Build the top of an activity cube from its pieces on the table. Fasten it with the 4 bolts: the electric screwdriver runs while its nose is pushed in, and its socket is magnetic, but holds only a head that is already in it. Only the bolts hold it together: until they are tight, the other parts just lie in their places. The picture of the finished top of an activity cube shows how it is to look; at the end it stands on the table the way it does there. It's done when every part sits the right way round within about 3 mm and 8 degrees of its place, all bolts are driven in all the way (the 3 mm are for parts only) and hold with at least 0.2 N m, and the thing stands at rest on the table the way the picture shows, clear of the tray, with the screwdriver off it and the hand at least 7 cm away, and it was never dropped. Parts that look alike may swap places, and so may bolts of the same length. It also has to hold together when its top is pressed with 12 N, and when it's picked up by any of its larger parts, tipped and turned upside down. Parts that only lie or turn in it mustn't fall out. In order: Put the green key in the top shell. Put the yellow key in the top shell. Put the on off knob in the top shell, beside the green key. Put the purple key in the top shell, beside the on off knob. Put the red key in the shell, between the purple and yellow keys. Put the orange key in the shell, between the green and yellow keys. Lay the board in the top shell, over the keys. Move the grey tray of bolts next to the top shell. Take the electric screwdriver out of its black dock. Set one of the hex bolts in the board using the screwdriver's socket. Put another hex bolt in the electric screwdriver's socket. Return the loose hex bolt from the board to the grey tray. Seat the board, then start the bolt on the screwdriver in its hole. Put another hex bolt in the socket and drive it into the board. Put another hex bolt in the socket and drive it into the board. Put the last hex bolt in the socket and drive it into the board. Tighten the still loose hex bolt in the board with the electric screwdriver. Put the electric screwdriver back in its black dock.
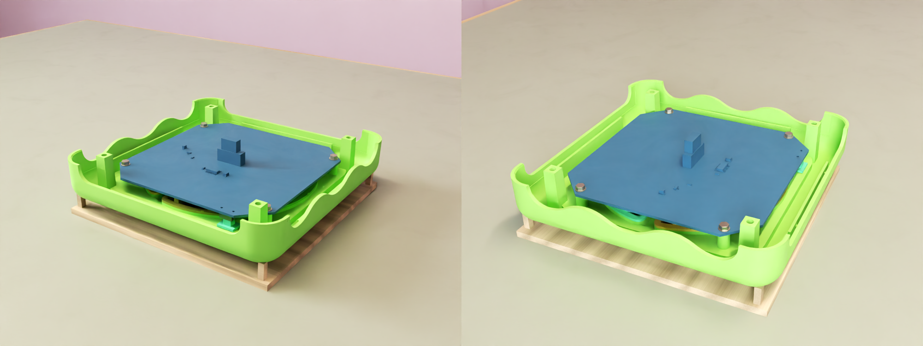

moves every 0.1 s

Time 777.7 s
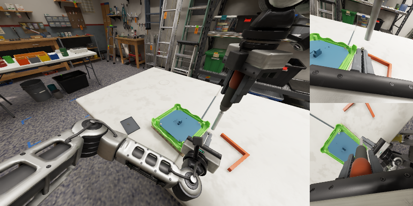C538 R558546311500600500511500401035e617509274 L558592312562513577578500437003e458566291 E494538

hold
hold
hold
hold
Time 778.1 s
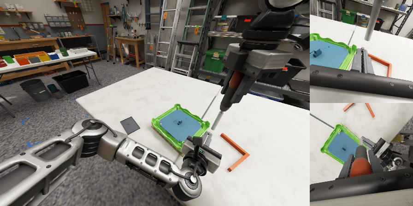C538 R558546311500600500511500401035e617509274 L558592312562513577578500437003e458566291 E494538

hold
hold
hold
hold
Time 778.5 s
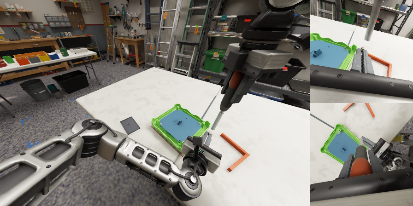C538 R558546311500600500511500401035e617509274 L558592312562513577578500437003e458566291 E494538

hold
hold
hold
hold
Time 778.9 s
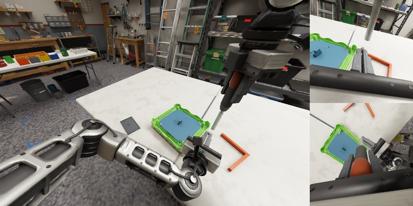C538 R558546311500600500511500401035e617509274 L558592312562513577578500437003e458566291 E494538

hold
hold
hold
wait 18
R499504500
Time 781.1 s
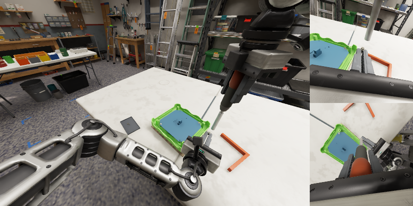C538 R558546311500600500511500401035e617509274 L558592312562513577578500437003e458566291 E494538

R496510500
R496511500
R498508500
R500506500
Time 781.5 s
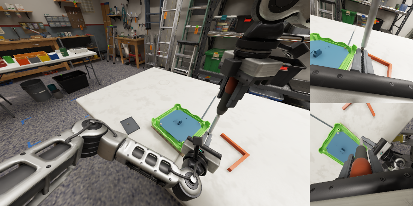C538 R557551311501600500511500401035e617510274 L558592312562513577578500437003e458566291 E494538

R500504500
R499503500
R499504500
R500505500
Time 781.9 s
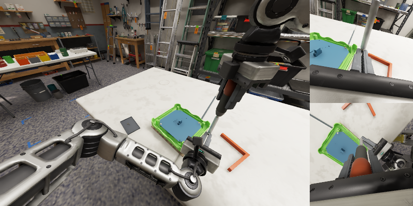C538 R557552311501600500511500401035e617510275 L558592312562513577578500437003e458566291 E494538

R500506500
hold
hold
hold
R500501500
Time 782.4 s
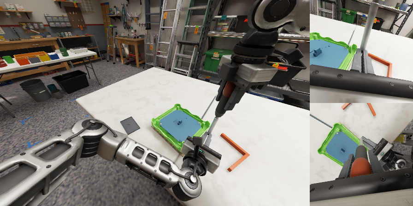C538 R557553311501600500511500401035e617511275 L558592312562513577578500437003e458566291 E494538

R500500500
hold
L500498499
hold
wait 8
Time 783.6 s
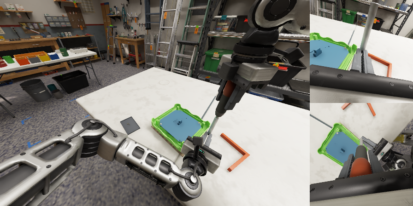C538 R557553311501600500511500401035e617511275 L558592311562513577578500437003e458566291 E494538

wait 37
R500499500
hold
R500499500
L500500500500500500514
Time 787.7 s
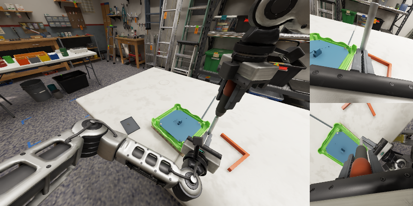C538 R557552311501600500511500401035e617511275 L558592311562513577578500437003e458566291 E494538

L500500500500500500508
hold
L499501500500500500497
R499495500 L496500496
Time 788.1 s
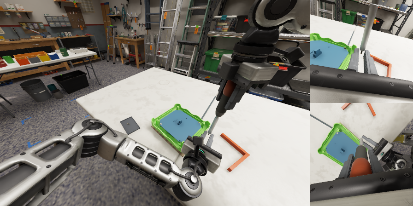C538 R557553311500600500511500401035e617511275 L558591312562513577578500437014e458566291 E494538

R498486500 L490499488500500500497
R490487502500497500500 L483498484497499501500
R475503507500492500500e483489515 L475499485491498502500
R464518511500489500500 L471503494484496504500
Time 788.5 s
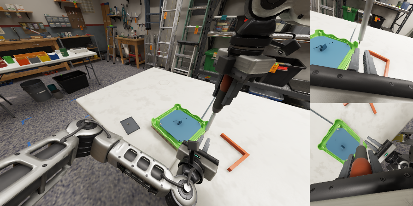C538 R552550313500600500517500401035e613507278 L551591306561519577579497438011e452566292 E494538

R460524512500488500500 L472507506477493506500
R463526511501488500500 L474508513472492507500e479487505
R470527508501490500500 L474508514471492507500
R480526505500493500500 L473508513471492507500
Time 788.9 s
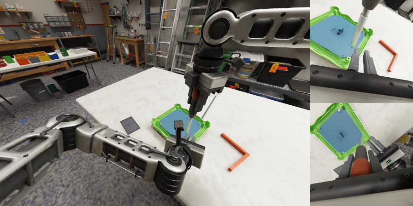C538 R536562317501600500533500406035e602507289 L539594310549553569586484452011e443562293 E494538

R491523503 L472509513471491506500
R498516501 L469508514472489506500
R500507499 L466507516473487505500
L462507519474484504500
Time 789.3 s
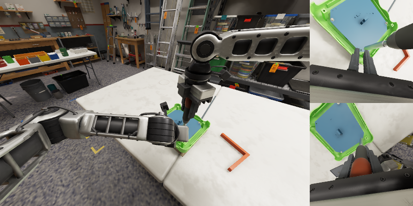C538 R534569318501600500536500407035e600510292 L525597316534581547594475476011e434557294 E494538

L458507521476480503500
L456507523479478503500
L456506524482478502500
L456505525485477500500
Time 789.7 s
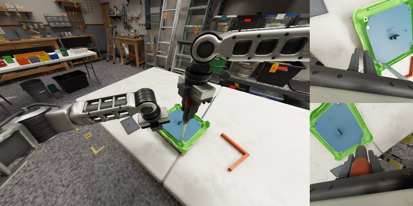C538 R534569318501600500536500407035e600510292 L506600326520595526596476514011e426556292 E494538

L456505525488476499500
L456505526491476499500
L457505526492476500500
L457505526492475501500
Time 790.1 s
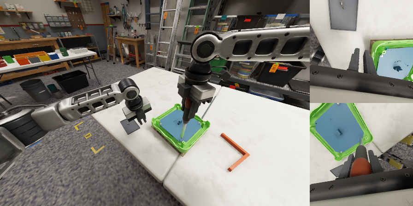C538 R534569318501600500536500407035e601510292 L487602338514598517583480552011e419556289 E494538

L456505527491475502500
L459508525491476503500
L466517520491477505500
L477523513492481505500
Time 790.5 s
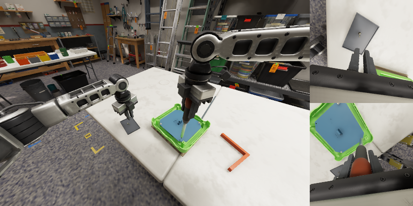C538 R534569318501600500536500407035e601510292 L469607348505600506559492581011e420555290 E494538

L489524505494488504500
L497518500497493503500
L500509499
hold
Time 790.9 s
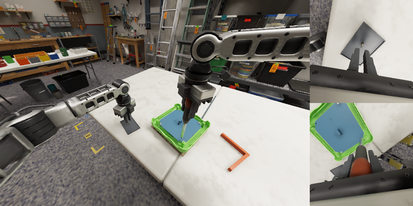C538 R534569318501600500536500407035e600510292 L466615349500600500548500588011e424558290 E494538

hold
hold
hold
hold
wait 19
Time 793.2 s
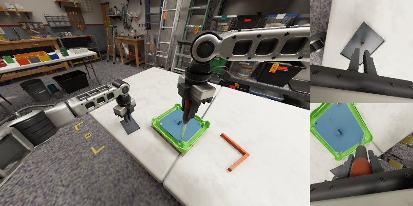C538 R534569318501600500536500407035e600510292 L466614349500600500548500588011e424558290 E494538

hold
hold
hold
hold
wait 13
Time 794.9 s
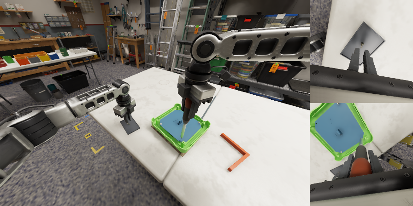C538 R534569318501600500536500407035e600510292 L466614349500600500548500588011e424558290 E494538

hold
hold
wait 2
R499502500 L500505500
R496507499 L500512500500499500500
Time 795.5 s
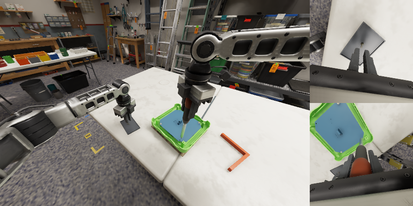C538 R534570318501600500536500407035e600510292 L466615349500600500548500588011e424558290 E494538

R496508498 L500516500
R498505499e499499500 L500515500
R500503500 L500512500
R500502500 L500509500e503500501
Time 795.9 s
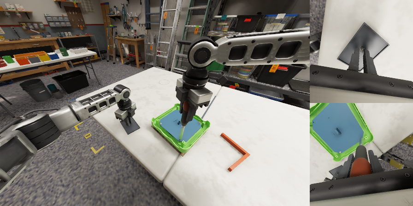C538 R533572317501600500536500407035e599510293 L466621349500600500547500588011e425561290 E494538

L500506500
R500500500 L500502500500499500500
hold
hold
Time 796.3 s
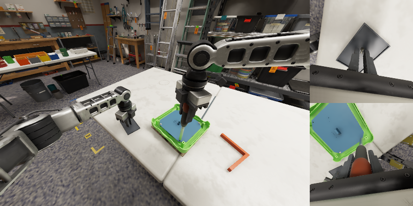C538 R532574317501600500536500407035e599510293 L466623349500600500547500588011e425561290 E494538

L500502500500500500497
hold
L500502499500500500497
hold
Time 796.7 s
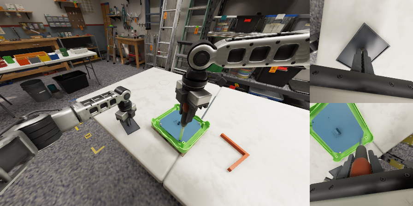C538 R532574317501600500536500407035e599510293 L466623350500600500547500588003e425561290 E494538

L500502499
hold
hold
L500502499499500500508
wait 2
L500502499500500500500
hold
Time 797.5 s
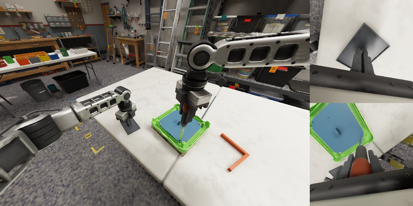C538 R532574317501600500536500407035e599510293 L466623350500600500547500588003e425561290 E494538

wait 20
R500500500 L500493499500499500500
R500503500 L500480499499497500500
R500504500 L501470500499489497500
R500504500 L502468500498477495500
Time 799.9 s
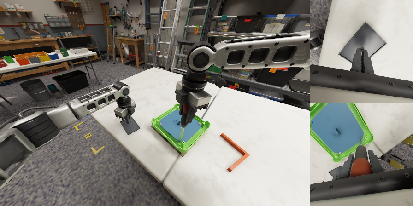C538 R532575317501600500536500407035e599511293 L466616349502600499540500592003e424558290 E494538

R499504500 L503472499496470494500
R500505500 L506477499496469493500
R500505500 L510485499495469493500
R500504500 L515492499493468493500
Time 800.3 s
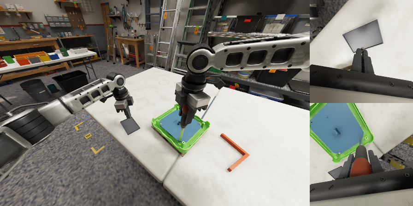C538 R532576318501600500536500407035e599511294 L469605349513599497494504600003e422557290 E494538

L518497500493468494500e506502502
R500504500 L519499500493469494500
L519500500491469494500
L520500499490469494500
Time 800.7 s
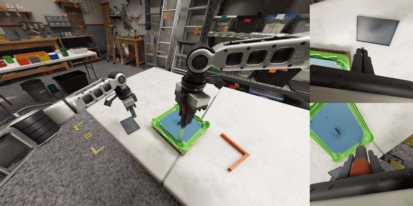C538 R532576317501600500536500407035e599511294 L477604349524597494449518584003e426558291 E494538

L520500499489470495500
R500504500 L519500499488470495500
L519500499487470495500
L519500498487471495500
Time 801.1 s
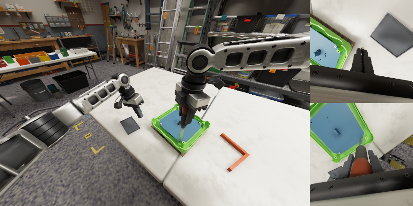C538 R532576317501600500536500407035e599511294 L486604348535593491420535549003e430561292 E494538

R500504500 L520500499486471496500
L520500499486471496500e506503501
R500504500 L520500499486471495500
R500504500 L518499500485471495500
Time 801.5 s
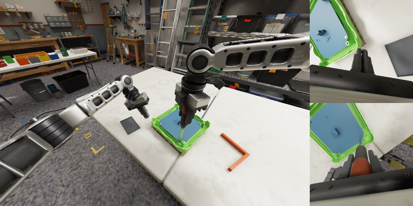C538 R532576317501600500536500407035e599511294 L494604347546588490411546502003e433563291 E494538

L519499500483472496500
L519499500482473497500
L519499499482473497500
R500504500 L519500498481474496500
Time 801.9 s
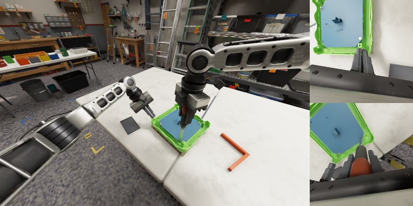C538 R532576317501600500536500407035e599511294 L503603347555582488424545453003e437565291 E494538

L519499499479475496500
L519499500478475496500
L519499499479475497500
R500504500 L519499499479476497500
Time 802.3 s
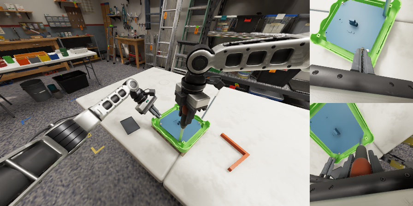C538 R532576317501600500536500407035e599511294 L511603346565575486451527417003e442568291 E494538

L519499500479476496500
L519502500479476496500
R500504500 L517511499485483498500
L514521499493492499500e509505497
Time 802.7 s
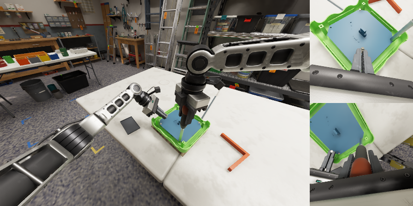C538 R532576317501600500537500407035e599512294 L519604346573568488482502402003e446571289 E494538

L510521499
L503514500500499500500
L500507500
hold
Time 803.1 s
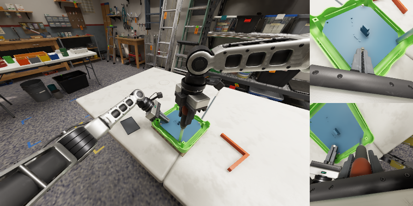C538 R532577318501600500536500407035e599512294 L522611346574567489484500401003e448573289 E494538

hold
hold
R500502500
R500499500
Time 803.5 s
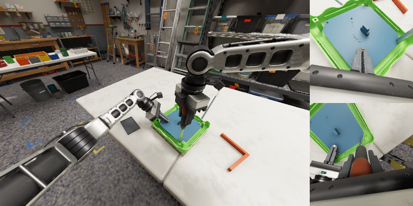C538 R532577317501600500536500407035e599512294 L522611346574567489484500401003e448573289 E494538

R500499500
R500500500
hold
hold
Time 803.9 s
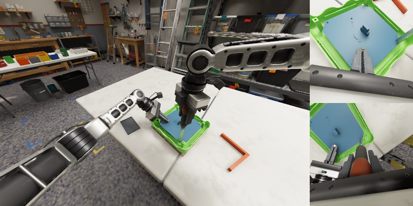C538 R532576317501600500536500407035e599511294 L522611346574567489484500401003e448573289 E494538

hold
hold
hold
hold
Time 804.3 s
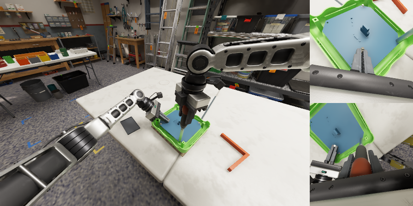C538 R532576317501600500536500407035e599511294 L522611346574567489484500401003e448573289 E494538

hold
hold
hold
hold
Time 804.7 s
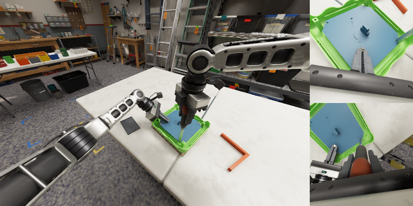C538 R532576317501600500536500407035e599511294 L522611346574567489484500401003e448573289 E494538

hold
hold
hold
hold
